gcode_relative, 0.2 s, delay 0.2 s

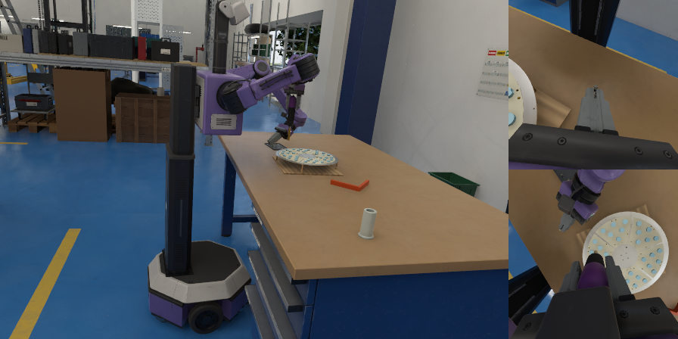R 433 40 283, 9 24 -97, 94 -35 0, 37. L 383 157 77, -79 -19 -58, -23 97 -1, 2. Base. Camera -311 -1701 523, 30 91 -29, 95 -29 8

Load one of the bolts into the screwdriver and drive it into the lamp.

T1 G91 G1 X0.0 Y0.0 Z0.0 A0.0 B0.0 C0.0 S0.1
T2 G91 G1 X-3.1 Y-7.6 Z0.1 A-1.2 B2.0 C5.6 S0.0
